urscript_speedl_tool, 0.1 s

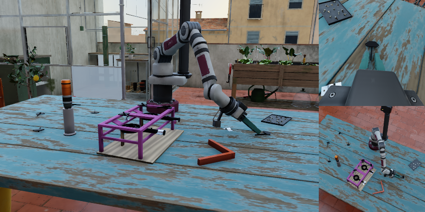R 378 341 998, 75 64 14, 18 0 -98, 14. Camera 364, 0 24 97, 100 -1 0

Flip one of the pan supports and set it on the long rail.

speedl(in_tool([-0.019, -0.005, 0.026, 0.00, 0.00, 0.00]), a=5)
rq_move(211)
